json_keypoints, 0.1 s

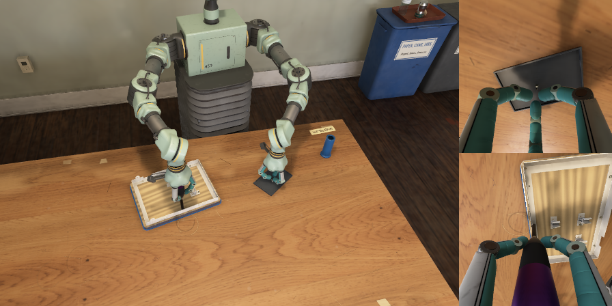R 644 -322 134, -4 0 -100, -85 52 3, 24, tips 0 -22 144, 17 8 144, -17 8 144. L 617 68 27, 0 0 -100, -66 75 0, 12, tips 0 14 133, 12 -7 133, -12 -7 132. Base. Camera 1419 -430 1165, -64 24 -73, 34 94 2
{"right": {"points": [648.2, -322.7, 254.4, 662.4, -333.8, 133.8, 625.1, -311.2, 135.2], "thumb": [0.0, -21.8, 144.5], "index": [16.6, 8.4, 144.5], "middle": [-17.2, 8.4, 144.4]}, "left": {"points": [616.8, 68.5, 146.9, 606.1, 80.2, 26.9, 627.0, 56.4, 26.9], "thumb": [0.0, 14.0, 132.7], "index": [11.7, -7.0, 132.8], "middle": [-12.1, -6.5, 132.4]}, "base": [0.0, 0.0, 0.000]}

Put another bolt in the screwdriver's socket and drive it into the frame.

{"right": {"points": [648.2, -322.8, 255.0, 656.1, -330.2, 134.6, 631.3, -315.1, 135.6], "thumb": [2.0, 3.2, 129.5], "index": [-14.4, -12.7, 116.4], "middle": [5.9, -5.5, 128.5]}, "left": {"points": [616.4, 68.5, 147.1, 606.0, 80.2, 27.1, 626.7, 56.6, 27.1], "thumb": [0.0, 14.0, 132.8], "index": [11.8, -7.1, 132.8], "middle": [-12.2, -6.5, 132.4]}}
